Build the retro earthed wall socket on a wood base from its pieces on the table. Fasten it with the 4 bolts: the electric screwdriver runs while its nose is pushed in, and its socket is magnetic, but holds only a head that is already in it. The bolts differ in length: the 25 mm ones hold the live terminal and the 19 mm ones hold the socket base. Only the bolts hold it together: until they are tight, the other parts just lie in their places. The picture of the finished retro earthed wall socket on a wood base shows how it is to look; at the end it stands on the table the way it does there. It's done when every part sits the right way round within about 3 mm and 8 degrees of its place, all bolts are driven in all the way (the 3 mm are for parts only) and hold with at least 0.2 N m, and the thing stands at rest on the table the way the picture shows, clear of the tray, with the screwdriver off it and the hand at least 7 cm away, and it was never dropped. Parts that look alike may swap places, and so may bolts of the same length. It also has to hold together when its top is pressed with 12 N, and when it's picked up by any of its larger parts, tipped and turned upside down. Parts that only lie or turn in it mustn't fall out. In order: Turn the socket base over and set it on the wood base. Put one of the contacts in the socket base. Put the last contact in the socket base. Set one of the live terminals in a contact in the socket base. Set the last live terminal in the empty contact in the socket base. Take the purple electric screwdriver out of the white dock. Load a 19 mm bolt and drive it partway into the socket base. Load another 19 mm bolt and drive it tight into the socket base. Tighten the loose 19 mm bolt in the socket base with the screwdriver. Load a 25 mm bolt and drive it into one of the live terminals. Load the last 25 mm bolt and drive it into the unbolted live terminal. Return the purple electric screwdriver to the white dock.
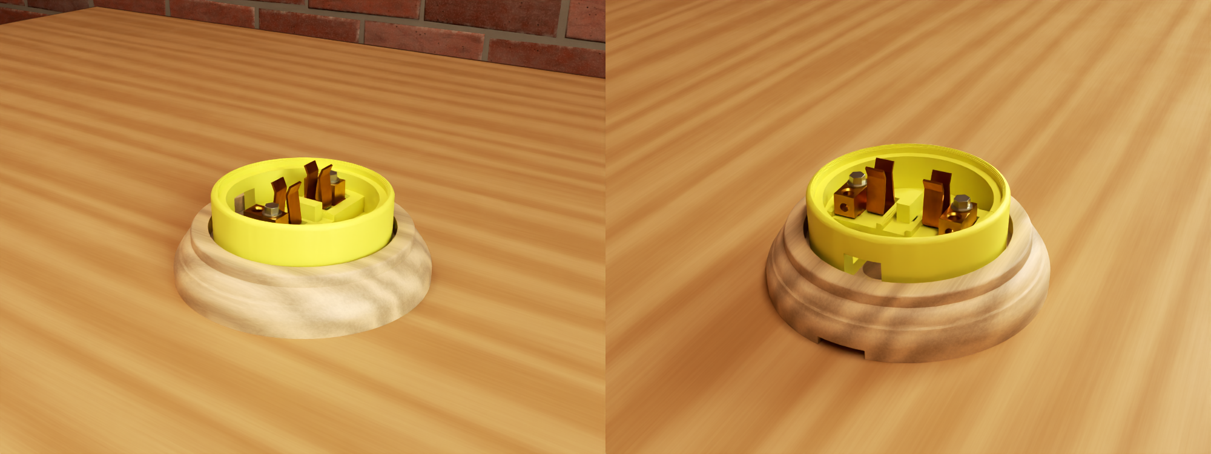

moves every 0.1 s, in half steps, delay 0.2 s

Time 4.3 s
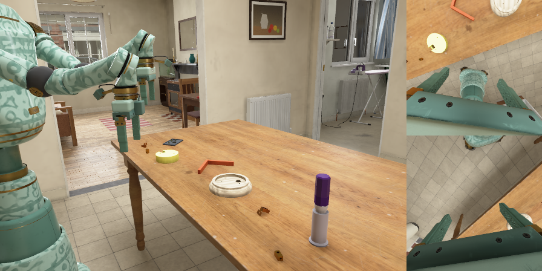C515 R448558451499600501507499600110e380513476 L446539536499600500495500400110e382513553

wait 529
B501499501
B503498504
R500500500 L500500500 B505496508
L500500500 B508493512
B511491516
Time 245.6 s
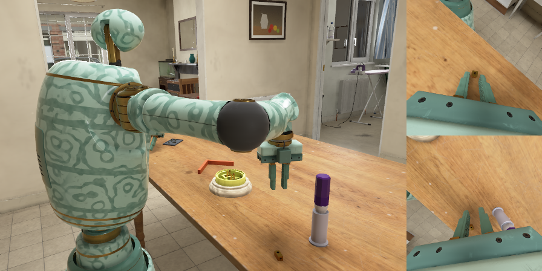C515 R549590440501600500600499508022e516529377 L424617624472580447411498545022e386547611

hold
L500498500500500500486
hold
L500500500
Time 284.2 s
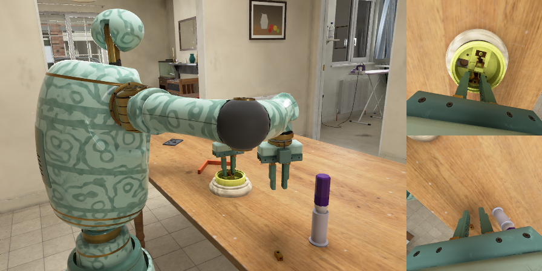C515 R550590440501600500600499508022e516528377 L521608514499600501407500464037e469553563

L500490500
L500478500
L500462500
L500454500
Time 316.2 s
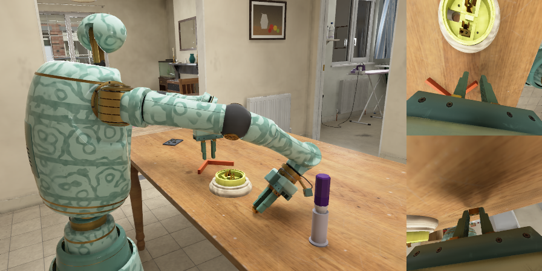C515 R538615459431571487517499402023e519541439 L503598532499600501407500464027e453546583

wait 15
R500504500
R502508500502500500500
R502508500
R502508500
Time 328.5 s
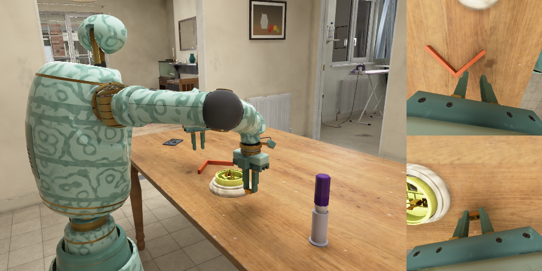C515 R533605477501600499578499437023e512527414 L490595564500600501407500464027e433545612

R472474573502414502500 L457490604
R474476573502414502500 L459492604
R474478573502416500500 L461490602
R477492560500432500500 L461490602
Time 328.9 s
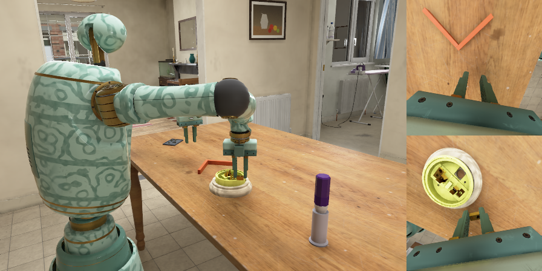C515 R528600492501600500600499495023e516522426 L481594585500600501407500464027e417544623

R488512533500464500500 L458492598
R498522511500488500500 L456496596
L458494598
L459492602
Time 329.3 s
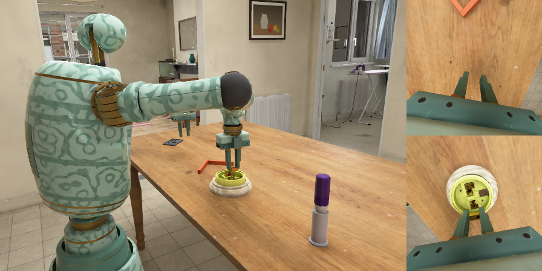C515 R524600502501600500594499534023e519522434 L472592606500600501407500464027e402543629

L457492602
R500500500 L457492600
L457492600
L457492600
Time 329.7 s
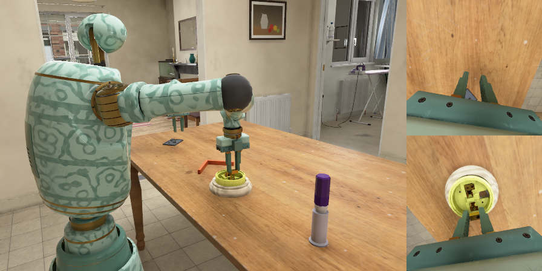C515 R524601502501600500594499534023e519522434 L463591628499600501407500464027e390542632

L456494598
L464494585
L473494560
L485496536
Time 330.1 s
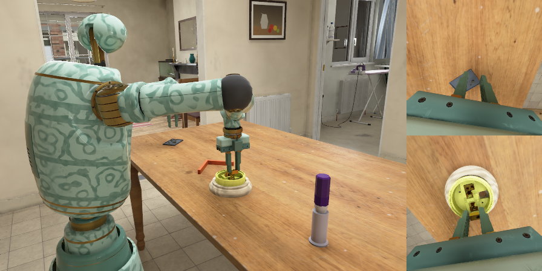C515 R524601502501600500594499534023e519522435 L456590646499600501407500464027e385541632

L493498516
hold
hold
hold
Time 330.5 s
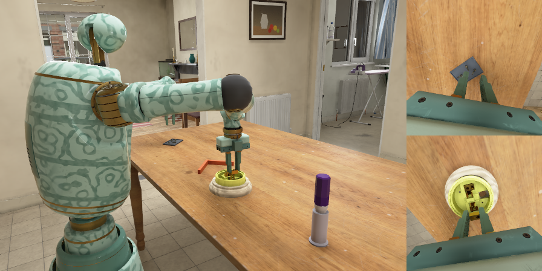C515 R524601502501600500594499534023e519522435 L452589655499600501407500464027e383540632

hold
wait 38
R498506498
R497514496
R500520498
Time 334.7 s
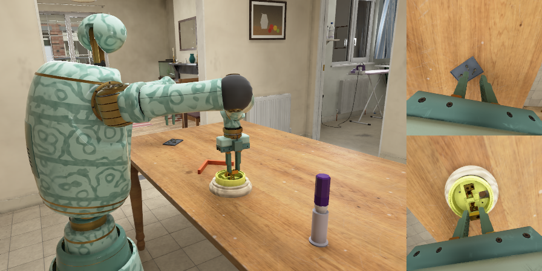C515 R524601502501600500594499534023e519522435 L452589655499600501407500464027e383540632

R500524500
R500524502
R500520502
R500514502500498500500
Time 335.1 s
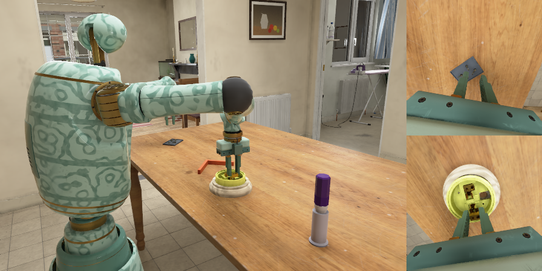C515 R524606502501600500594499534023e519525436 L452589655499600501407500464027e383540632

R500512500
R500508498
R500504498
hold
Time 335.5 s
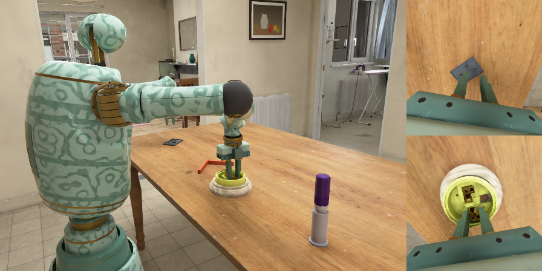C515 R525609502501600500594499535023e519527436 L452589655499600501407500464027e383540632

hold
hold
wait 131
R500500498500500500515
R500500498500500500504
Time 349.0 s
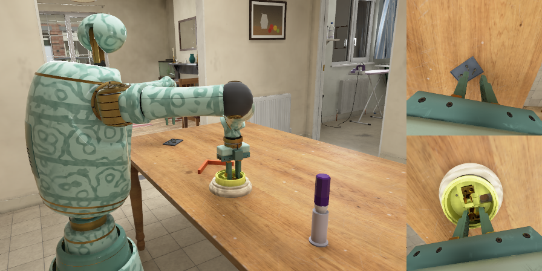C515 R525609502501600500594499535023e519527436 L452589655499600501407500464027e383540632

hold
R498498500
R498496500 L500500500500498500484
R500484500 L501502504500482500500
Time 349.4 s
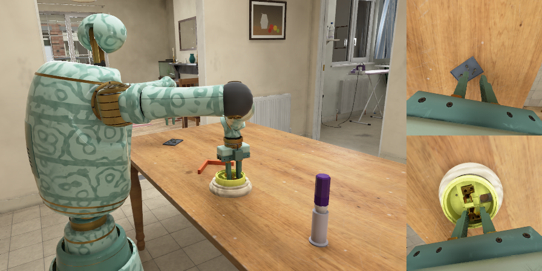C515 R525610502501600500594499535027e519527436 L452589655499600501407500464027e383540632

R502468498e497476496 L502506508500464500500
R505450493500502500500 L503510516500440500500
R511440482500504500500 L503514524500420500500
R526442454500508500500 L505516527500410500500
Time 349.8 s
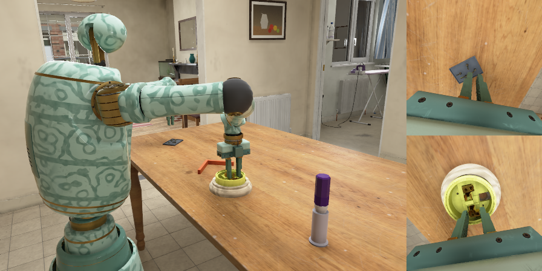C515 R525603502501600500594499535027e519522435 L452591657499600501418500442011e384540632

R541450429500512500522 L505516527502410502500
R548456415500514500500 L505516526502408500500
R548458411498514500500 L505518526500408500500
R545458409498514500500 L505518527500408500500
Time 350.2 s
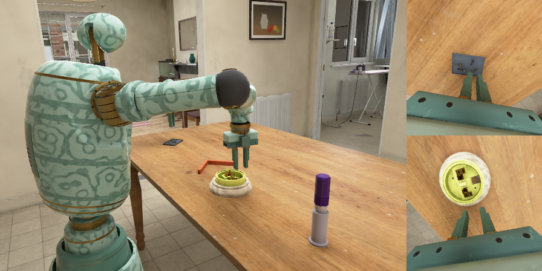C515 R533593489501600501596498527049e514518422 L453594662498600500470500405011e388540632

R547458409500514500500 L508518529500408500500
R551462408500514500500 L507518527502408500500
R553462408498514500500 L507518527502408500500
R553462410498514500500 L505516527502408500500
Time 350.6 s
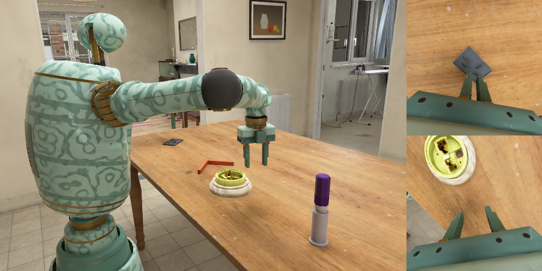C515 R543584470501600501598499518049e507517408 L454598667498600499536500407011e393541631

R552462412498516500500 L503518528500408500500
R550462411498516500500 L505524526500414500500
R548460411500514500500 L506532521502424500500
R550458411500514498500 L505536513502454500500
